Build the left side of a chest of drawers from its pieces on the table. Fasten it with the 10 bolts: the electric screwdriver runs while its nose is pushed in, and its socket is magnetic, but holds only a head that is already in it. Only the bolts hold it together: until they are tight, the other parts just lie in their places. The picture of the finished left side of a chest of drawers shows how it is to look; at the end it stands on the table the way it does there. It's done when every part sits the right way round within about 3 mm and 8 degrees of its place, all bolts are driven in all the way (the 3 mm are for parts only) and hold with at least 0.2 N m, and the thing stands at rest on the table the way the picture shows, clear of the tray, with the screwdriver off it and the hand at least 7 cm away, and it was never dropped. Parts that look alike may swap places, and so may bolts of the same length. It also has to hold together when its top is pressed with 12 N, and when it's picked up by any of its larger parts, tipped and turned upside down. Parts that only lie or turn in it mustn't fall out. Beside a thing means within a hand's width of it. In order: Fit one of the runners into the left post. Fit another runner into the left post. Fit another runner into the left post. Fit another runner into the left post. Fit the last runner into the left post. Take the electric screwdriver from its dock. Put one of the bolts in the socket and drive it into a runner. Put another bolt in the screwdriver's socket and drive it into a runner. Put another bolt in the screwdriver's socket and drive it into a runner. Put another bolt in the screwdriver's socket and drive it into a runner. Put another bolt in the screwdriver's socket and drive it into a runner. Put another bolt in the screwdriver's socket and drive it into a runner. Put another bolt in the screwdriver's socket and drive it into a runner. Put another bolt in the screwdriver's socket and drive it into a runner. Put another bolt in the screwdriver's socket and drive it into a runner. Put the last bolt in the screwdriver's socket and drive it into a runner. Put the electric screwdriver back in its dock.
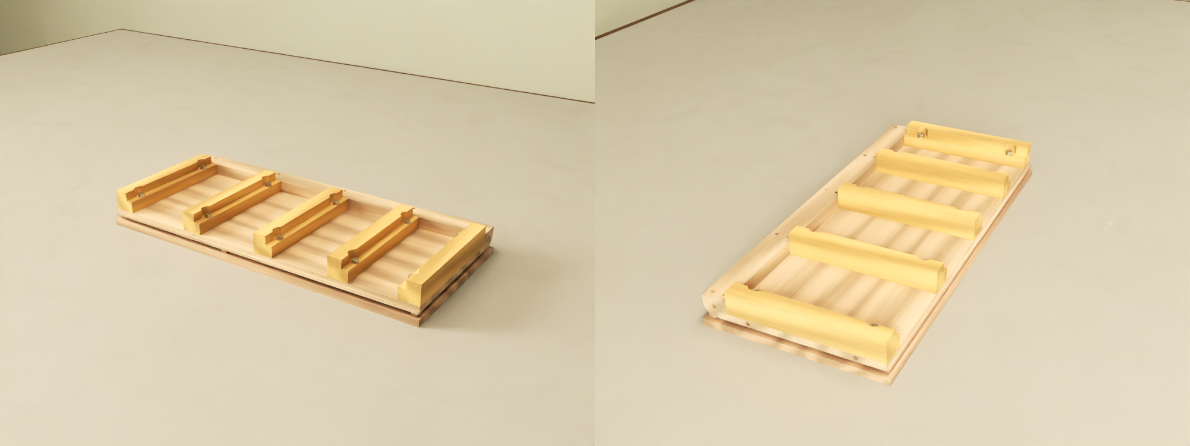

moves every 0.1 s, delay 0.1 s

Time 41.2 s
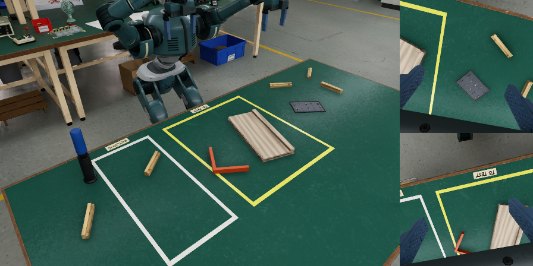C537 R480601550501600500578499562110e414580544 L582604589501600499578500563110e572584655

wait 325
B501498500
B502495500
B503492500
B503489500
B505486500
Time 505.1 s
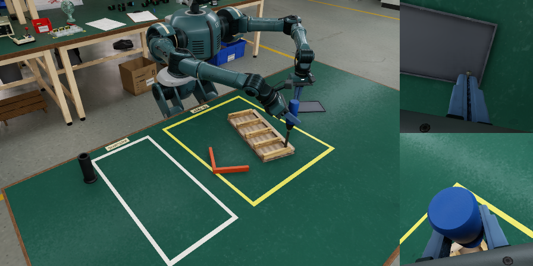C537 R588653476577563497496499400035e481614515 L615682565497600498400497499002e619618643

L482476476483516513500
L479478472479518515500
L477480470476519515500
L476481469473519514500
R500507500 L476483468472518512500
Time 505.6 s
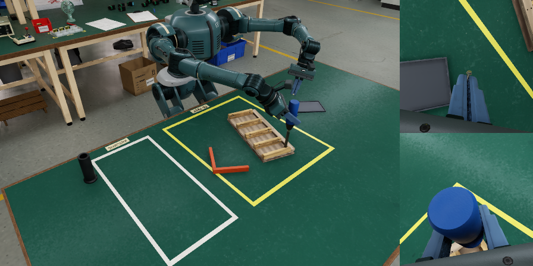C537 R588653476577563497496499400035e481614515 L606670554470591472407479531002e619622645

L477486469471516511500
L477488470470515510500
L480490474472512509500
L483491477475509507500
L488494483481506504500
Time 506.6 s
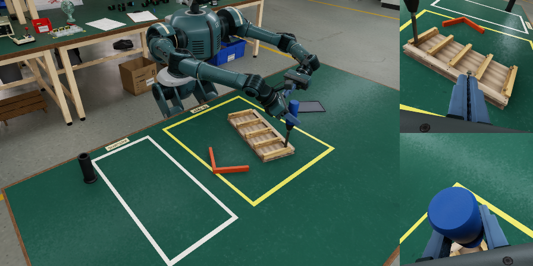C537 R588654476577563497496499400035e481614515 L589660534434542438431499572002e616643642

hold
hold
hold
hold
hold
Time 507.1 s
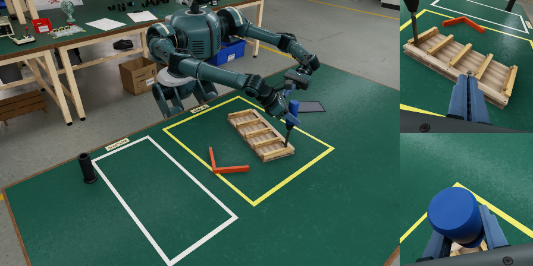C537 R588654476577563497497499400035e481614515 L589660534434543438431499572002e616643642

hold
R500507500 L501500499
hold
hold
hold
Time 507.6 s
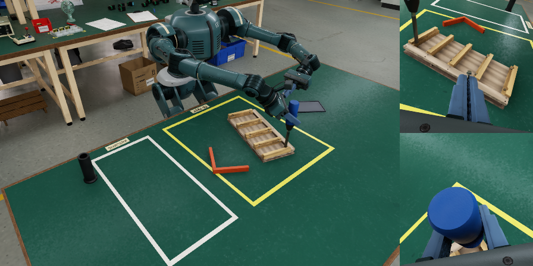C537 R588654476577563497496499400035e481614515 L589660534434543438431499572002e616643642

hold
hold
R500507500
R500508500
hold
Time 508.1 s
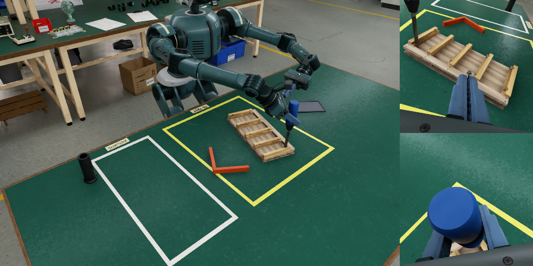C537 R588654476577563497496499400035e481614515 L589660534434543438431499572002e616643642

hold
hold
hold
hold
hold
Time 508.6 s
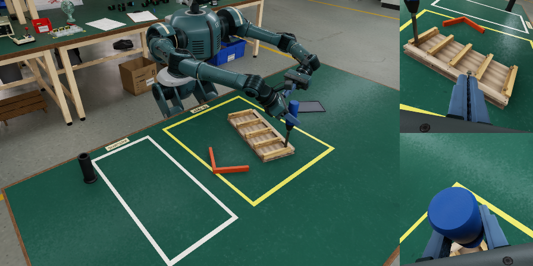C537 R588654476577563497496499400035e481614515 L589660534434543438431499572002e616643642

hold
hold
hold
hold
hold
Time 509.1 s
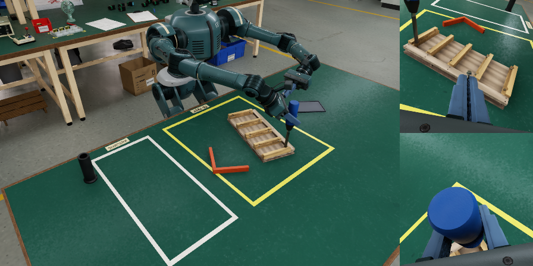C537 R588654476577563497496499400035e481614515 L589660534434543438431499572002e616643642

hold
hold
hold
hold
hold
